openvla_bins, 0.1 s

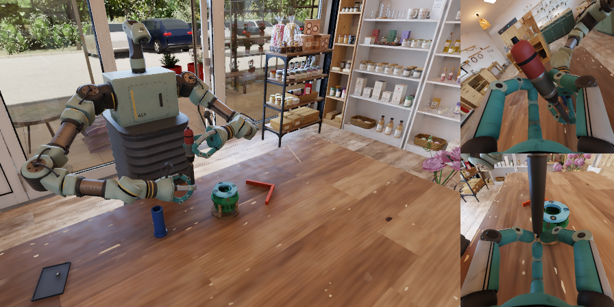R -136 127 1017, 82 4 57, 32 80 -51, 10, tips 0 -14 132, 11 7 133, -11 6 132. L -130 -20 938, -69 36 -63, -72 -32 61, 21, tips 0 29 146, 6 -13 140, -5 -13 140. Base. Camera 1460, -1 -89 -46

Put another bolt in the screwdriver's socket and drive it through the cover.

128 128 128 128 128 128 24 128 128 128 128 128 128 128 128 128 128 128 128 128 128 128 11 128 128 128 128 128 128 128 128 128 128 128 128
